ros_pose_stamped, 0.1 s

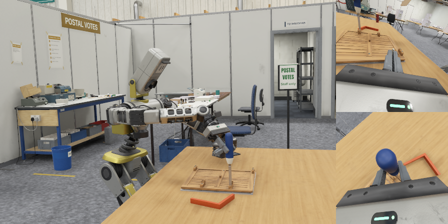R 705 -238 190, 71 -20 -68, -28 -96 -1, 33. L 488 57 82, 0 -100 -9, -100 0 -1, 2. Base. Camera 1326 -1593 529, -56 82 -12, 83 56 -4
right_pose: {position: {x: 0.7054, y: -0.2384, z: 0.1898}, orientation: {x: 0.907, y: -0.132, z: 0.397, w: 0.052}}
right_gripper: {position: 0.0327}
left_pose: {position: {x: 0.4884, y: 0.0570, z: 0.0819}, orientation: {x: 0.519, y: -0.525, z: 0.479, w: 0.476}}
left_gripper: {position: 0.0024}
base: {forward: 0.0000, left: 0.0000, turn_left: 0.000}

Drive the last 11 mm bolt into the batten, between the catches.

right_pose: {position: {x: 0.7053, y: -0.2388, z: 0.1843}, orientation: {x: 0.908, y: -0.132, z: 0.393, w: 0.054}}
right_gripper: {position: 0.0235}
left_pose: {position: {x: 0.4888, y: 0.0569, z: 0.0816}, orientation: {x: 0.519, y: -0.525, z: 0.478, w: 0.476}}
left_gripper: {position: 0.0049}
